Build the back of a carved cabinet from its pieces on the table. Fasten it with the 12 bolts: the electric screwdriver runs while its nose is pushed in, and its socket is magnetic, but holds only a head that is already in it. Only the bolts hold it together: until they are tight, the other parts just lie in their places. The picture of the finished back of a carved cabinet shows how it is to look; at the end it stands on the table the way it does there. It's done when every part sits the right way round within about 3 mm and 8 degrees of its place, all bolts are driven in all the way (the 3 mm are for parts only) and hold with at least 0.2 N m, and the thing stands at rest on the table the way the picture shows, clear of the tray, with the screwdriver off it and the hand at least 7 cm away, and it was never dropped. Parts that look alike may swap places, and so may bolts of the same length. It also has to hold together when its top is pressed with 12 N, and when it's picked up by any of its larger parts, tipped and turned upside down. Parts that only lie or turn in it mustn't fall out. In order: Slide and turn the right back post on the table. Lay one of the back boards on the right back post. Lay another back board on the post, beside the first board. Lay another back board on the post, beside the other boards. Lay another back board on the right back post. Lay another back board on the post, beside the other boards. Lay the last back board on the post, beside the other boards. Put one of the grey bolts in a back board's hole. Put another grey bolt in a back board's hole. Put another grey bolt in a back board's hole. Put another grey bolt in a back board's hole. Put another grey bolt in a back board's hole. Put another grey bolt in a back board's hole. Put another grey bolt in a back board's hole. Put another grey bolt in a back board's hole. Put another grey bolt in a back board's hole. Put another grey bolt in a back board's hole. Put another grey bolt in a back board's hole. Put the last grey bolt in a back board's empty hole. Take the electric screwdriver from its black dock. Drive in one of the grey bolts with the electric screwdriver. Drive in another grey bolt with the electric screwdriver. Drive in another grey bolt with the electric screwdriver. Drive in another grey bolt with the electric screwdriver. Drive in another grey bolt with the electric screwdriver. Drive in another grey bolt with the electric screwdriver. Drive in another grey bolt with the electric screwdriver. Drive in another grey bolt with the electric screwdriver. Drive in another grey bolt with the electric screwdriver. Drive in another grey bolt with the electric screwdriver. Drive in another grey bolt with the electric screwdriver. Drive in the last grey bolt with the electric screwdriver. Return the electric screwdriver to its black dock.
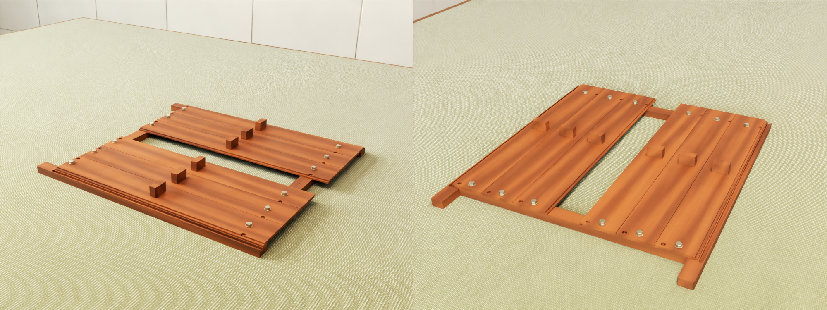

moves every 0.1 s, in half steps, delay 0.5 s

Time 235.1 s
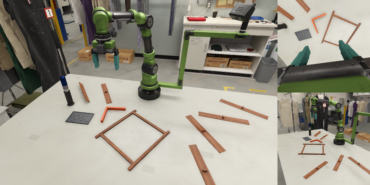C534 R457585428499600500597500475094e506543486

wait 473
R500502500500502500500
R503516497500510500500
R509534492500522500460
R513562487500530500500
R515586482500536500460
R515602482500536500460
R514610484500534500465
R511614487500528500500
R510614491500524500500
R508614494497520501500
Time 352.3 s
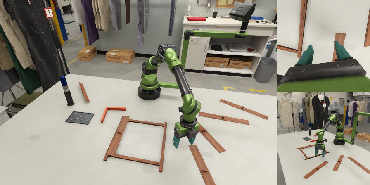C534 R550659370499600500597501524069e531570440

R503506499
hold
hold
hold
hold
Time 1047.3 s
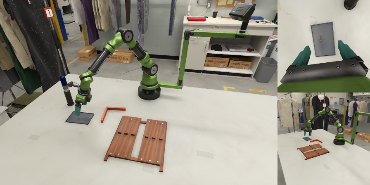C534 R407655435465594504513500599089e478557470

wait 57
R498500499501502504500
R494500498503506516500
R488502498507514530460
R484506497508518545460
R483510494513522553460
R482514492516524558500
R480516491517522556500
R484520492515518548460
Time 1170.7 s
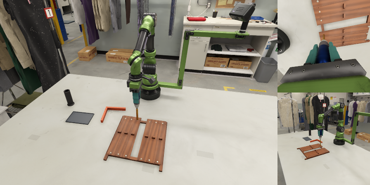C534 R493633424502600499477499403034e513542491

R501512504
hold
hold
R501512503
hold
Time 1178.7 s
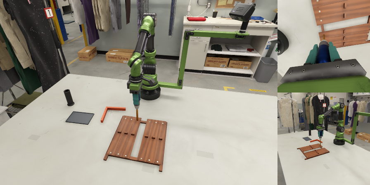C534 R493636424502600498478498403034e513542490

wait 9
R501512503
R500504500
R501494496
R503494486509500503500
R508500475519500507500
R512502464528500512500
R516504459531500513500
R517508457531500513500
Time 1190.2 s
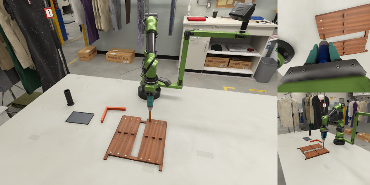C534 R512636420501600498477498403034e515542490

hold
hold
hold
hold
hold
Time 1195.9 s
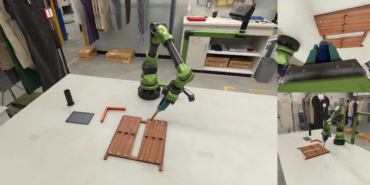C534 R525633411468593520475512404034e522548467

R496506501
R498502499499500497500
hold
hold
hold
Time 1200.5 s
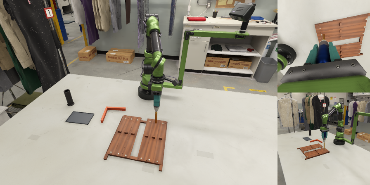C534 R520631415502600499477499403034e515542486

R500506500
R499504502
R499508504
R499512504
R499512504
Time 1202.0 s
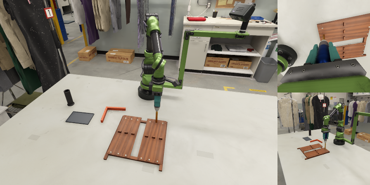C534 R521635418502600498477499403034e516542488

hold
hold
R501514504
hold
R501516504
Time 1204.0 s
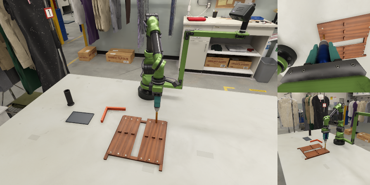C534 R521635418502600498477498403034e516542488

hold
hold
hold
hold
hold
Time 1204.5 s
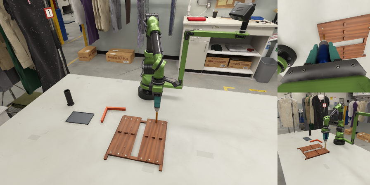C534 R521636418502600498478498402034e516542488

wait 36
R499514504
R499506502
R501496498
R511494491508502509500
R524500485512500519500
R532504479517500525500
R535506478518500527500
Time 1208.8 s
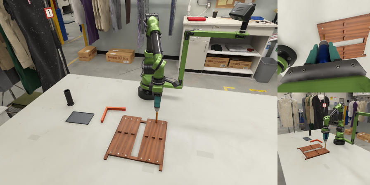C534 R521636418502600498477498403034e516542488

R536510476517500529500
R538512475517500529500
R538514475519500530500
R537514479517500529500
R524506487511500518500
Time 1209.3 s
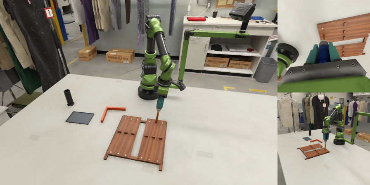C534 R525635415490599507477504403034e517543480

R508494494
R501484498
R500478500
R495472502493500489500
R490466505486500478500
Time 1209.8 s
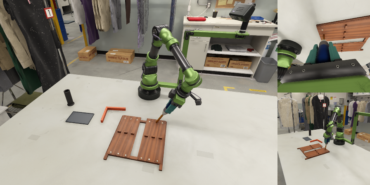C534 R535638409462589524474515405034e527553459

R482468509478500467500
R478476514474500459500
R478484514476502460500
R481492512478502465500
R487502508485500476500
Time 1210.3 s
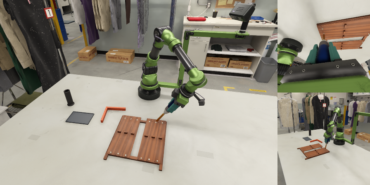C534 R536634409462590524474514405034e527552460

R490510505490500486500
R495508502496500492500
R499502502499500497500
hold
R500498500
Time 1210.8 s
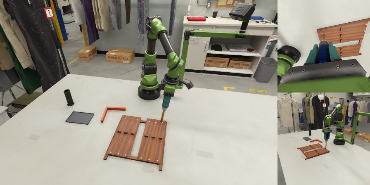C534 R531629412495600503476502403034e517543480

hold
hold
hold
hold
hold
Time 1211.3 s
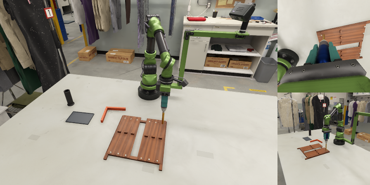C534 R529631413502600499476499403034e517543483

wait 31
R501498503
R502500511
R504502520
R504504520
R502504513
R500504506
R501506503
R500506500
R499504502
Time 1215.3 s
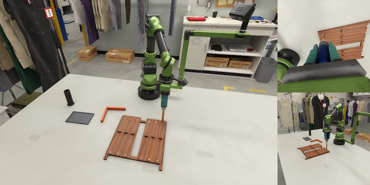C534 R530632415502600499476499403034e517542485

R499508502
R499510504
R499512504
R499512504
R499514504
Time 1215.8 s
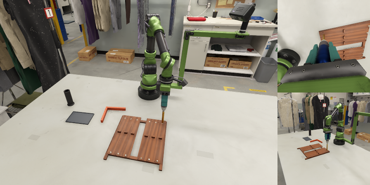C534 R530633417501600499476499403034e517542486

R501514504
R502516505
hold
R498518506
hold
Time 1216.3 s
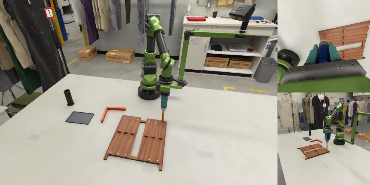C534 R530634417501600497476498403034e517542487

R503520503
R499520504
R499522508
hold
R501524503
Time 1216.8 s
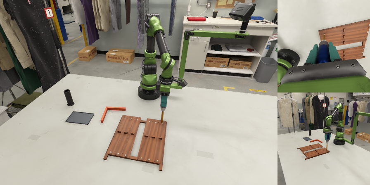C534 R530634417500600499476499403034e517542486

hold
R501526511
R506528506
hold
R495528509
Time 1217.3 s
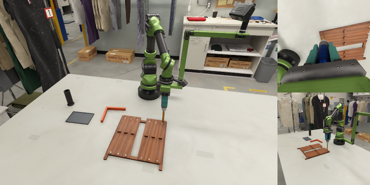C534 R530634417502600497476498403034e517542486

R502526513
R504522506
hold
hold
hold
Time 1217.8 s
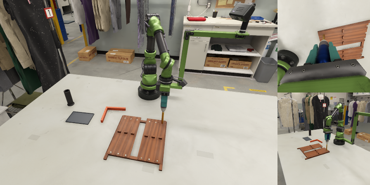C534 R529634417499600496476496403034e517542487

hold
R496520501
hold
hold
hold
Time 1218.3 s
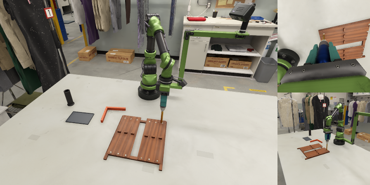C534 R529634418500600499476499403034e517542487

hold
hold
hold
hold
hold
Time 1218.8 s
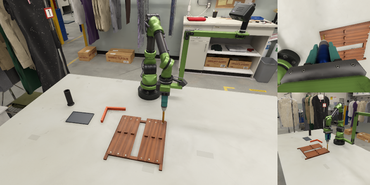C534 R530634417503600497476498403034e517542487

hold
hold
hold
hold
hold
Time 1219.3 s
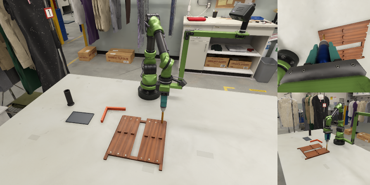C534 R529634417500600497476497403034e517542487

hold
R495514502
R502502507
R504490499
R498482493
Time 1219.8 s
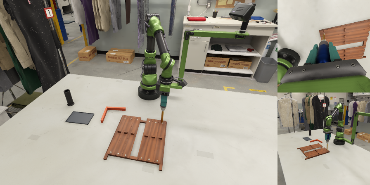C534 R530634418501600499476500403034e517542487

R500484494
hold
R501500498
hold
R500502500
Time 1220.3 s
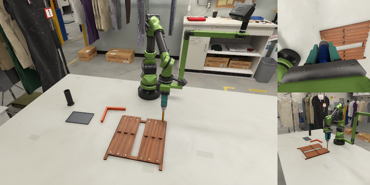C534 R530633417502600499476499403034e517542487

R499502502
R499504502
R499506502
R499508502
R499506502
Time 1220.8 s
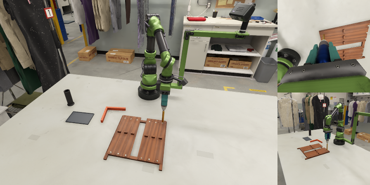C534 R530632417502600499476499403034e517542487

R499508502
R499510502
R499510502
R499510504
hold
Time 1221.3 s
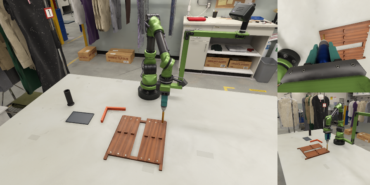C534 R530633417502600499476499403034e517542486

R500510506
R501510503
hold
R498512506
hold
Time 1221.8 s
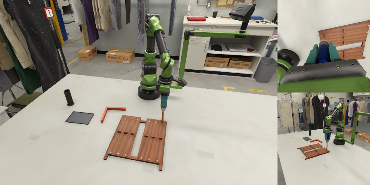C534 R529634417501600498476498403034e517542487

R501514503
hold
R499516508
R504518506
hold
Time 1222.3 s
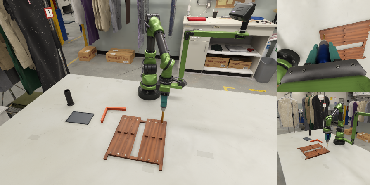C534 R530634417501600498476499403034e517542486

R496520507
hold
hold
R497522503
R497522509
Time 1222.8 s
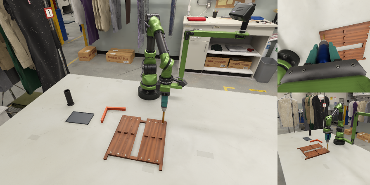C534 R530634417502600496476497403034e517542487

hold
hold
hold
hold
R506524506
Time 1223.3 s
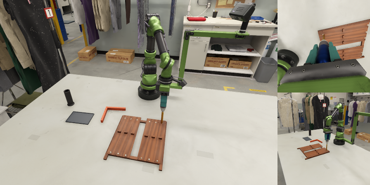C534 R529634417499600497476497403034e517542487

hold
hold
hold
hold
hold
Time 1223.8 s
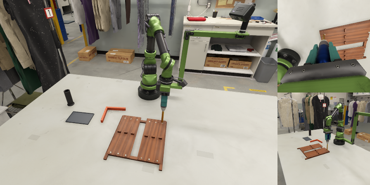C534 R530634417502600499476499403034e517542486

hold
hold
hold
hold
hold
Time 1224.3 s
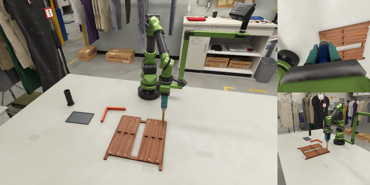C534 R529634416501600496476496403034e517542487

hold
hold
hold
hold
hold
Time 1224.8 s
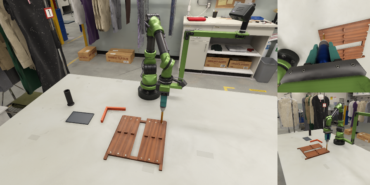C534 R529634418499600499476498403034e517542487

hold
hold
hold
hold
hold
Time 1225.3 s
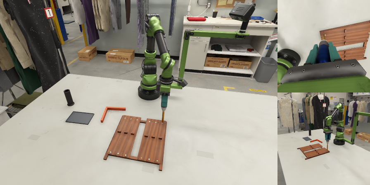C534 R530634417503600498476499403034e517542486

hold
hold
hold
hold
hold
